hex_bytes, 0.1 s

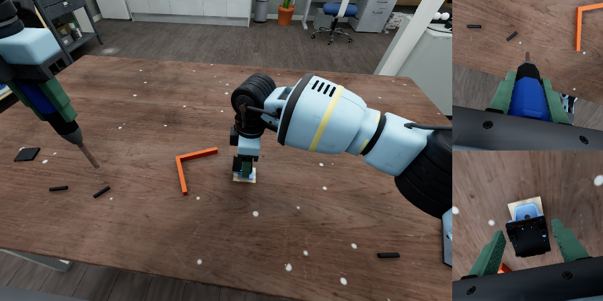R 55 433 346, 0 100 1, -11 1 -99, 64. L -284 209 273, 0 100 0, 100 0 -7, 33. Base. Head 8 48. Camera 1255, 0 74 67, 100 0 0

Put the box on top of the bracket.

8178097AC7FE8007D56B2800800800800800800FFF800800800800800
